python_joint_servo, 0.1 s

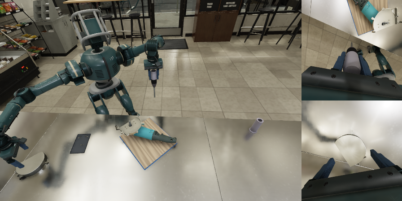R joints 62 84 -59 61 -92 91 -101, 362 -669 877, 0 3 -100, 97 -22 -1, 110. L joints 119 33 -95 79 -68 105 16, 493 177 1104, 0 0 -100, -53 -85 0, 38. Torso joints 321. Base. Camera 1137 -291 1618, -62 41 -67, 60 80 -6
right.servo_j([1.078, 1.472, -1.038, 1.068, -1.602, 1.594, -1.764])
right.gripper.move(0.110)
left.servo_j([2.083, 0.575, -1.658, 1.387, -1.180, 1.830, 0.288])
left.gripper.move(0.038)
torso.move(0.321)
base.move(0.000, 0.000, 0.000)

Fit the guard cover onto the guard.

right.servo_j([1.089, 1.426, -1.097, 0.920, -1.620, 1.525, -1.865])
left.servo_j([2.085, 0.573, -1.656, 1.384, -1.179, 1.834, 0.287])
left.gripper.move(0.000)
